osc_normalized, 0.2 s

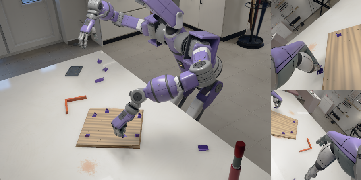R 472 -328 317, 0 0 -100, 91 42 0, 96, tips 15 -12 123, 21 106 124, 4 106 125, -13 107 122. L 619 258 85, -1 -1 -100, -100 8 1, 0, tips 15 -41 125, 16 -52 126, 6 -44 66, -10 -42 59. Base. Camera 1055 1163 983, -42 -72 -55, -84 54 -6

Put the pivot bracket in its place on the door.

[0.000, 0.000, 0.000, 0.000, 0.000, 0.000, -1.00, 0.000, 0.000, 0.000, 0.000, 0.000, 0.000, 0.000, 0.000, 0.000, 0.000, 0.000, 0.000, 0.122, -0.126, -0.030, 0.001, -0.009, 0.402, 1.00, 0.000, 0.000, 0.000, 0.000, 0.000, 0.000, 0.000, 0.000, 0.000, 0.000, 0.000, 0.000, 0.000, 0.000, 0.000]
